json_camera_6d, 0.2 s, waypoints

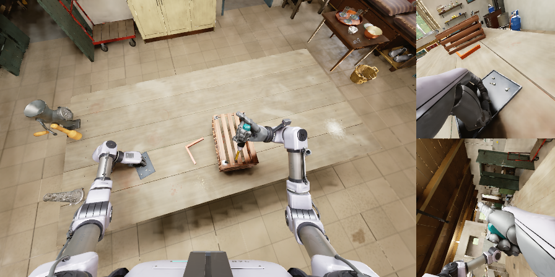R 102 -5 474, -63 41 -66, -74 -56 37, 0, tips 69 94 79, 21 32 68, 5 29 61, -10 28 59, -27 39 71. L -416 172 865, 5 54 84, -97 22 -9, 0, tips 16 -39 108, 21 -51 109, 5 -44 72, -11 -40 63, -27 -38 58. Base. Head 0 69. Camera 869, 0 -36 -93
{"right": {"position": [0.102, -0.005, 0.474], "rotation": [0.215, -0.721, -0.658, -0.742, -0.559, 0.370], "gripper": 0.000, "thumb": [0.069, 0.094, 0.079], "index": [0.021, 0.032, 0.068], "middle": [0.005, 0.029, 0.061], "ring": [-0.010, 0.028, 0.059], "little": [-0.027, 0.039, 0.071]}, "left": {"position": [-0.416, 0.172, 0.865], "rotation": [0.236, 0.811, -0.536, -0.971, 0.224, -0.088], "gripper": 0.000, "thumb": [0.016, -0.039, 0.108], "index": [0.021, -0.051, 0.109], "middle": [0.005, -0.044, 0.072], "ring": [-0.011, -0.040, 0.063], "little": [-0.027, -0.038, 0.058]}, "base": [0.000, 0.000, 0.000], "head": [-0.001, 1.202]}

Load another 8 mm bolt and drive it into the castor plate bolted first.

{"right": {"position": [0.102, -0.005, 0.474], "rotation": [0.212, -0.720, -0.661, -0.741, -0.559, 0.371], "gripper": 0.000, "thumb": [0.064, 0.095, 0.080], "index": [0.021, 0.034, 0.064], "middle": [0.005, 0.033, 0.058], "ring": [-0.010, 0.030, 0.054], "little": [-0.027, 0.039, 0.068]}, "left": {"position": [-0.416, 0.172, 0.865], "rotation": [0.236, 0.811, -0.536, -0.971, 0.224, -0.088], "gripper": 0.000, "thumb": [0.016, -0.041, 0.108], "index": [0.021, -0.050, 0.108], "middle": [0.005, -0.044, 0.070], "ring": [-0.011, -0.041, 0.062], "little": [-0.027, -0.038, 0.057]}, "base": [0.000, 0.000, 0.000], "head": [-0.001, 1.201]}
